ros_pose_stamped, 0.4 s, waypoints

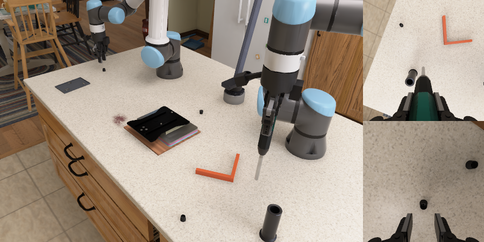R 326 -681 81, 0 0 -100, -87 -50 0, 32. L 473 488 336, 0 -1 -100, -90 -43 0, 29. Camera 1036 817 761, -54 -62 -57, -76 65 1
right_pose: {position: {x: 0.3262, y: -0.6806, z: 0.0807}, orientation: {x: -0.866, y: 0.500, z: 0.003, w: 0.001}}
right_gripper: {position: 0.0322}
left_pose: {position: {x: 0.4734, y: 0.4880, z: 0.3361}, orientation: {x: 0.846, y: -0.534, z: 0.003, w: 0.004}}
left_gripper: {position: 0.0287}

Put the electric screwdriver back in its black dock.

left_pose: {position: {x: 0.4939, y: 0.5639, z: 0.3182}, orientation: {x: 0.846, y: -0.533, z: 0.001, w: 0.001}}
left_gripper: {position: 0.0000}
